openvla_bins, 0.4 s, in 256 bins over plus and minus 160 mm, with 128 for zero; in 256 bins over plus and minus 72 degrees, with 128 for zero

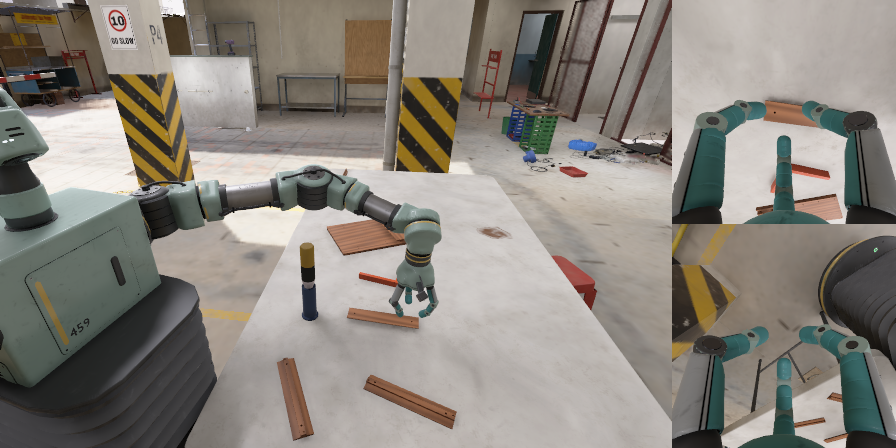R -228 444 301, 0 88 47, -16 -46 87, 39, tips 0 -28 146, 24 14 147, -24 14 146. L 192 216 899, -1 87 49, -89 22 -41, 45, tips 0 31 147, 26 -16 147, -26 -15 146. Base. Camera 702, 0 -88 -47

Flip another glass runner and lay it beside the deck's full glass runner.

128 128 128 128 128 128 71 128 128 128 128 128 128 128 128 128 128 128 128 128 128 128 217 128 163 129 159 110 130 97 110 130 128 128 128
